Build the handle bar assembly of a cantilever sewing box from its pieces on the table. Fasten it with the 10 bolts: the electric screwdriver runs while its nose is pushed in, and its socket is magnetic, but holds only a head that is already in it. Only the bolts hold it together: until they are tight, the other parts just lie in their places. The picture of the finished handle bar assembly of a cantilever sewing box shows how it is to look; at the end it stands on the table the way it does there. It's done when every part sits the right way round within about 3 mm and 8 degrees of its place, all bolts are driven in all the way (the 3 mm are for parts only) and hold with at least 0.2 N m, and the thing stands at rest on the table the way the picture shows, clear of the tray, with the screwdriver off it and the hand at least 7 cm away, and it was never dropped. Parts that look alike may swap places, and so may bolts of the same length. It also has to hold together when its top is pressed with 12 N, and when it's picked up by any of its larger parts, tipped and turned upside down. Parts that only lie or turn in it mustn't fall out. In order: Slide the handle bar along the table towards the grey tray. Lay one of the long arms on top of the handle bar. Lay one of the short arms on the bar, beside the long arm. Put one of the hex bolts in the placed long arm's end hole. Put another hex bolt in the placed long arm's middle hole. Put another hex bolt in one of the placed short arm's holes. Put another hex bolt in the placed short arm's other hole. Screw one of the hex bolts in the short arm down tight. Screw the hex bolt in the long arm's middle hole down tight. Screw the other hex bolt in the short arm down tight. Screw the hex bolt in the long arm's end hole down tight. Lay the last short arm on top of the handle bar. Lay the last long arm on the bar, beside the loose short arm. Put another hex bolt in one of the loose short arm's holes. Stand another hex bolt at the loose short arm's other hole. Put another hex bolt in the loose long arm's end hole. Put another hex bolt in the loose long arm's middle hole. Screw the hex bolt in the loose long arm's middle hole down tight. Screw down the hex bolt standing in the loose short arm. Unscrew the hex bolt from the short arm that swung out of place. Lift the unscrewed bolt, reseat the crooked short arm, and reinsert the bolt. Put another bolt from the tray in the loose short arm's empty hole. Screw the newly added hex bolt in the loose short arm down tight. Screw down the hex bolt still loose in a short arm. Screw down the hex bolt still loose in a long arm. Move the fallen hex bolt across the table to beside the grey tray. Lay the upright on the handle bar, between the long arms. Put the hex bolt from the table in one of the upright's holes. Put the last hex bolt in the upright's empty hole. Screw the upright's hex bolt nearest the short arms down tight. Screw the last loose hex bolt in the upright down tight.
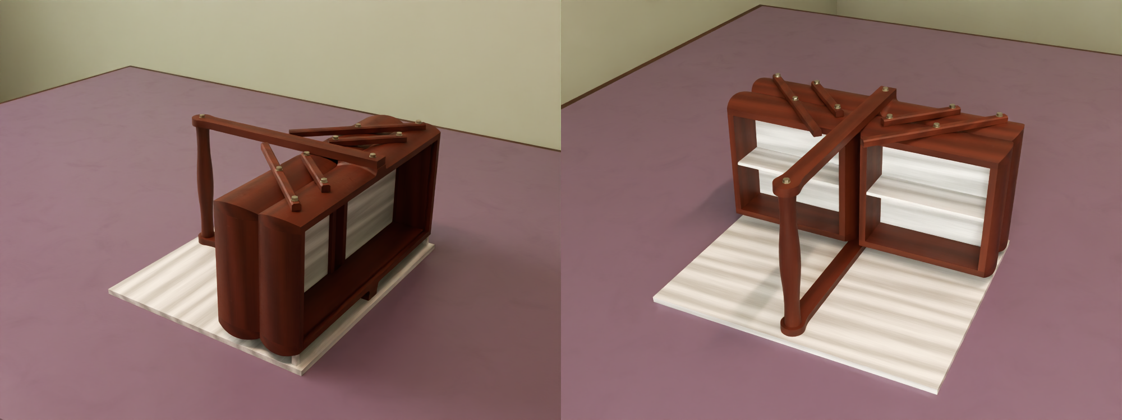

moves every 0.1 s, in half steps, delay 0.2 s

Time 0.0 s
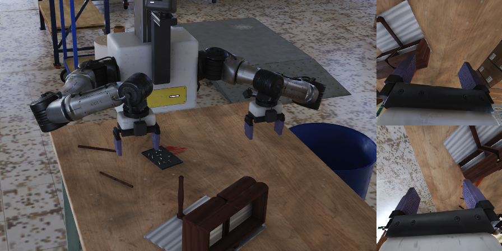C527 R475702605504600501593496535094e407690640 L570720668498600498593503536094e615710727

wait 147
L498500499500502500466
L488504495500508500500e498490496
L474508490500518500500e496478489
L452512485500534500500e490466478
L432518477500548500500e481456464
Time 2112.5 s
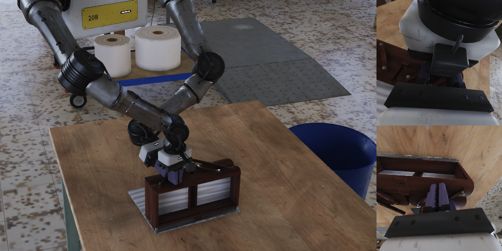C527 R497749638498600497424497435004e433653627 L495741641562537431426500433032e524687721

hold
hold
hold
R478546510
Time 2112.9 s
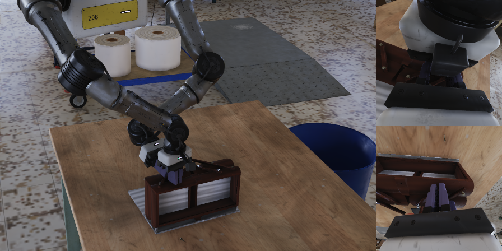C527 R497749638498600497424497435004e433653627 L495741641562537431426500433032e524687721

R478548510
hold
hold
hold
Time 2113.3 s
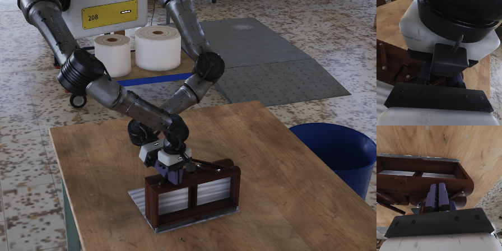C527 R497749638498600497424497435004e433653627 L495741641562537431426500433032e524687721

hold
hold
R478548510503504503500 L496502507499502502500
R478548510503516503500 L499502507499516502500
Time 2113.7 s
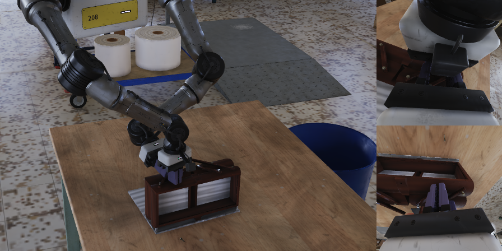C527 R497749638498600497424497435004e433653627 L495741641562537431426500433032e524687721

R478548510503530503500 L501502508499530502500
R478548510503538503500 L501502508499538502500
R481548510503540503500e499528513 L502502510499540502500
R481548510502540501500 L503502508499540502500
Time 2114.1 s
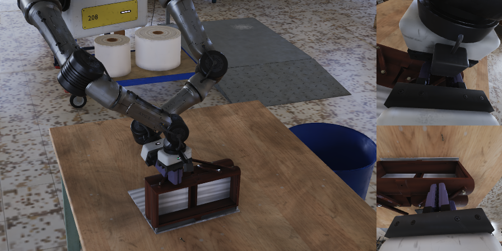C527 R497749638497600498414497449004e432654628 L496741642549537421415500447032e530684723

R481548510502540501500 L503502508499540502500
R481548510502540501500 L503502508499540502500
R481548510502540501500 L505502507499538502500
R481548510502540501500 L505502507499538502500e534466506
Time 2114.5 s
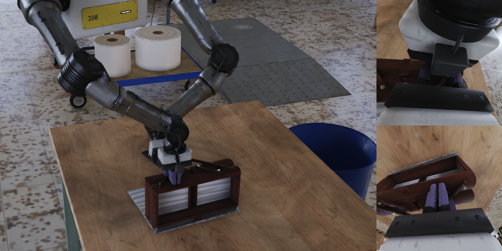C527 R497749639496600499403496474004e432654628 L497741642525538411404500473032e540678726

R481548510503540500500 L505502504499538502500
R482548508503540500500 L505502504499538502500
R482548508503538500500 L502502504499538502500
R482548508503538500500e496528510 L503502503499536502500
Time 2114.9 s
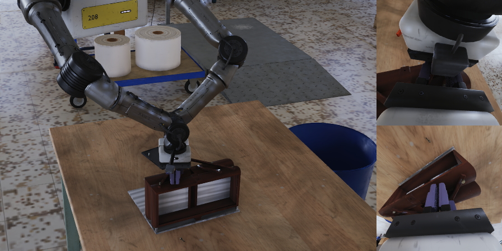C527 R497749639496600500400496503005e431655628 L498741643499537407400499501032e546671727

R482548508503538500500 L503500503500536500500
R481548510500538500500 L503500503500536500500
R482548511500538500500 L503500503499536502500e509486502
R484548510502536501500 L504500501500536503500
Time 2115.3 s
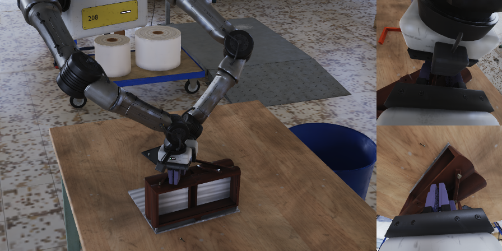C527 R497749639497600502405497531004e431656628 L499741642473537411404500529032e550668729

R484548510502538501500 L504500501502536501500
R484548510500538500500 L504500501500536500500
R482548508500536500500 L504500501500534500500e488458444
R482548508500524500500 L502500501502522501500
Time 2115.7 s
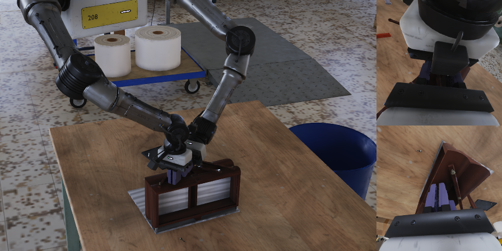C527 R498749640497600503417496555004e430657628 L501741642450536422416499554032e550661723

hold
hold
hold
L500500503502500501500
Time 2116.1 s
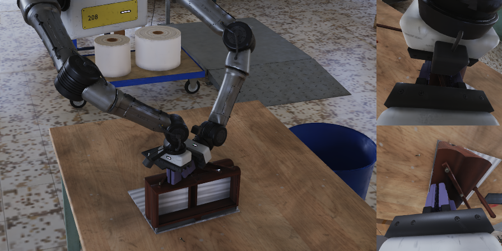C527 R498749640498600503422496563004e430657628 L501741642443537427421499562032e549658718

L500500503502500501522
hold
hold
hold
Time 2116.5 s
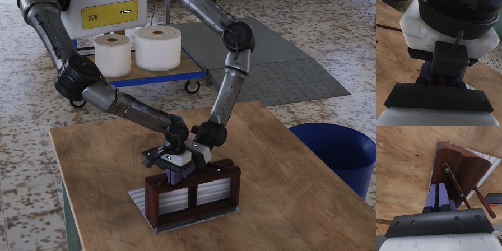C527 R498749640498600503422496563004e430657628 L501741642442537427421500562032e549658718

hold
L496504507
hold
L498504506500500500500
